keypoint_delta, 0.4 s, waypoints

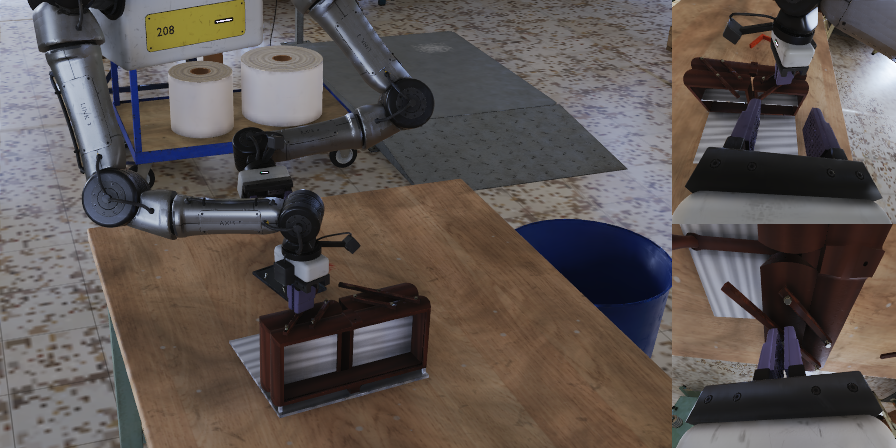R -40 993 1593, 0 100 1, 64 0 -77, 6. L -93 900 1750, 32 36 -88, -94 1 -34, 54. Base. Camera 1174, 1 46 89, 100 -2 0

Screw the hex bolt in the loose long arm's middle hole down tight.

R499500501488500506515499490 L500500499 B500500500
